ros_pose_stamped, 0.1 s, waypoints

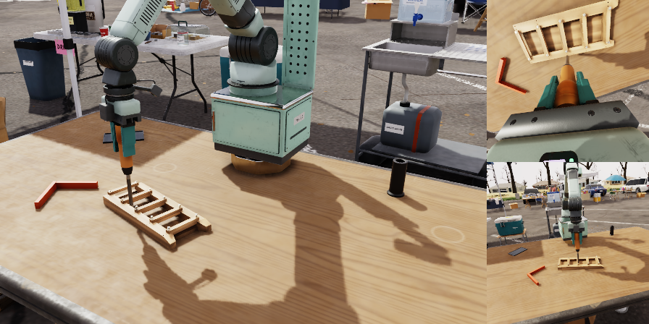R 504 -95 205, 4 0 -100, 27 96 1, 34. Camera 1232 675 616, -78 -47 -40, -52 86 0
pose: {position: {x: 0.5040, y: -0.0948, z: 0.2048}, orientation: {x: 0.137, y: 0.990, z: 0.003, w: 0.021}}
gripper: {position: 0.0340}

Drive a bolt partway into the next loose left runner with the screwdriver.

pose: {position: {x: 0.4950, y: -0.0927, z: 0.2022}, orientation: {x: 0.137, y: 0.990, z: 0.003, w: 0.021}}
gripper: {position: 0.0000}
